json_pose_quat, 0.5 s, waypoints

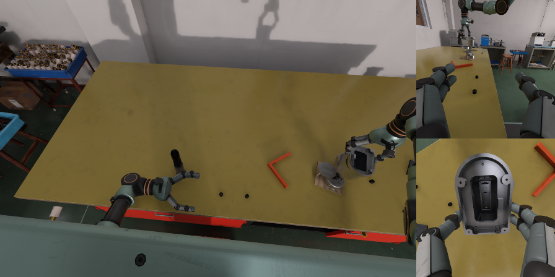R 504 -544 201, -4 2 -100, 34 94 1, 79, tips 0 -48 146, 12 48 146, -12 48 146. L 323 81 138, 0 -100 0, -100 0 0, 108, tips 0 63 146, 12 -62 147, -12 -62 147. Base. Camera 124 5 824, 54 5 -84, 10 -100 0
{"right": {"position": [0.504, -0.544, 0.201], "rotation": [0.021, -0.172, -0.985, -0.007], "gripper": 0.079, "thumb": [0.000, -0.048, 0.146], "index": [0.012, 0.048, 0.146], "middle": [-0.012, 0.048, 0.146]}, "left": {"position": [0.323, 0.081, 0.138], "rotation": [0.502, 0.500, -0.500, 0.499], "gripper": 0.108, "thumb": [0.000, 0.063, 0.146], "index": [0.012, -0.062, 0.147], "middle": [-0.012, -0.062, 0.147]}, "base": [0.000, 0.000, 0.000]}

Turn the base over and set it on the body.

{"right": {"position": [0.508, -0.546, 0.197], "rotation": [0.020, -0.172, -0.985, -0.005], "gripper": 0.065, "thumb": [0.000, -0.024, 0.143], "index": [0.012, 0.030, 0.145], "middle": [-0.012, 0.030, 0.145]}, "left": {"position": [0.322, 0.081, 0.138], "rotation": [0.502, 0.499, -0.500, 0.499], "gripper": 0.109, "thumb": [0.000, 0.064, 0.145], "index": [0.012, -0.063, 0.147], "middle": [-0.012, -0.063, 0.147]}}
